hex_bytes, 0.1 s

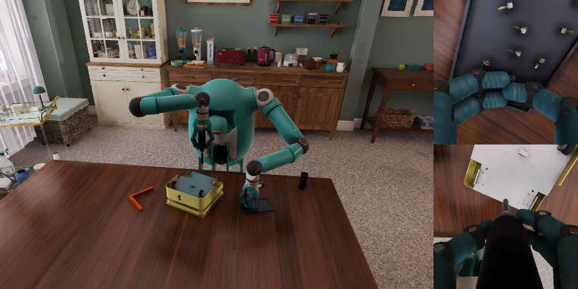R -66 646 1245, -2 100 0, -100 -2 0, 23, tips 0 -21 145, 12 19 146, -12 19 146. L 163 918 1105, -5 100 1, 52 4 -85, 0, tips 0 5 128, 12 -5 129, -12 -5 130. Base. Camera 922, 0 46 89, 100 -1 0

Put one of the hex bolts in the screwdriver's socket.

800800800800800800F008008008008008008008008008007FC7FC7C3800800800FFF800800800800800800800800800800800800
